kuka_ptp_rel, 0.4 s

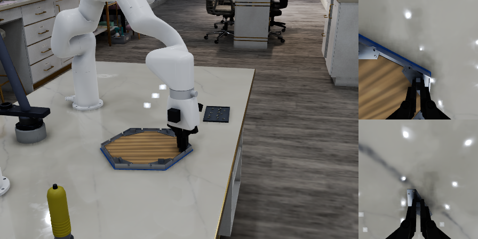R joints 34 -37 -113 133 -52 44 43, 152 -750 30, 0 0 -100, -99 -11 0, 7. L joints 32 34 2 102 -1 44 104, 541 7 40, 0 0 -100, 94 -35 0, 7. Camera 814 -1153 620, -22 89 -39, 97 23 -2

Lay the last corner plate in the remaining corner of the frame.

R: PTP_REL {A1 -9.10, A2 3.83, A3 11.79, A4 2.16, A5 6.18, A6 3.57, A7 -4.89}
R: GRIP(0.0)
L: PTP_REL {A1 -0.04, A2 -0.13, A3 0.05, A4 -0.07, A5 -0.09, A6 0.26, A7 -0.27}
L: GRIP(19.4)
